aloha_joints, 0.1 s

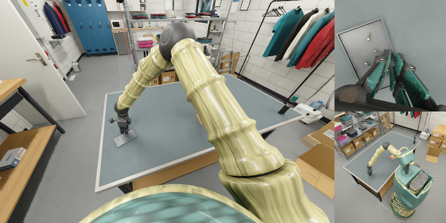R joints 120 -9 36 93 -38 -30 156, 695 209 37, 2 18 -98, 99 -12 0, 11. Torso joints 601. Base. Head -10 42. Camera 133 -14 696, 73 -13 -67, -17 -99 0
[2.092, -0.164, 0.634, 1.620, -0.665, -0.526, 2.720, 0.10, 0.601, 0.000, 0.000, 0.000, -0.171, 0.735]

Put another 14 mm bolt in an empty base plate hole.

[2.081, -0.174, 0.627, 1.612, -0.665, -0.524, 2.714, 0.10, 0.601, 0.000, 0.000, 0.000, -0.173, 0.735]
